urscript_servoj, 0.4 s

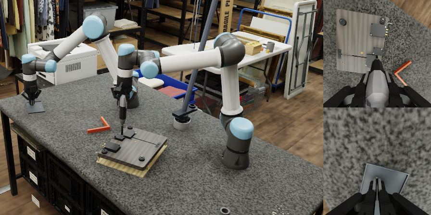R joints -47 29 104 132 89 -131, 561 -754 28, 1 2 -100, -99 11 -1, 2. L joints 41 14 88 103 91 70, 421 -63 254, 2 1 -100, 50 -87 1, 32. Camera 1482 1122 1032, -67 -59 -44, -69 72 9
servoj([-0.8204, 0.4982, 1.8223, 2.3028, 1.5505, -2.2783]) # right
rq_move(249) # right
servoj([0.7081, 0.2432, 1.5398, 1.7955, 1.5801, 1.2293]) # left
rq_move(159) # left

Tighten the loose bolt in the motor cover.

servoj([-0.8209, 0.5013, 1.8233, 2.3045, 1.5494, -2.2789]) # right
rq_move(254) # right
servoj([0.7173, 0.2060, 1.5446, 1.7650, 1.5815, 1.2377]) # left
rq_move(188) # left
